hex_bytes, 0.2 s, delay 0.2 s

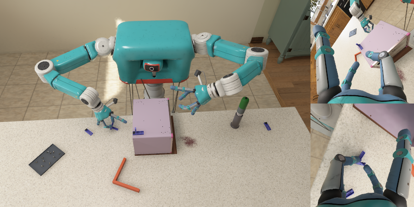R -240 1038 749, 38 92 -9, -24 0 -97, 17, tips 0 -17 120, 92 0 112, 0 13 118, -88 0 115. L 103 757 657, -84 54 6, 7 0 100, 26, tips 0 20 123, 93 0 111, 0 -19 123, -91 0 113. Base. Camera 1088, -1 76 65, 100 1 0

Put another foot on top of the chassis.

800800800800800800B2F8008008008008008008007F38077E98007EE800800800800800800CB4800800800800800800800800800800800800800800800
